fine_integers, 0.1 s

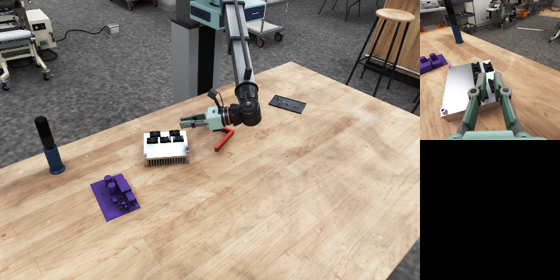R 605 -660 102, -68 -68 -27, -71 70 1, 13. Base. Camera 1339 -1187 723, -59 52 -61, 64 77 4
60463,-65979,10224,7317,-17343,5424,1338,0,0,0

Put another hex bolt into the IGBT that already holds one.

61063,-58919,10016,7574,-19532,4283,1338,0,-1,0
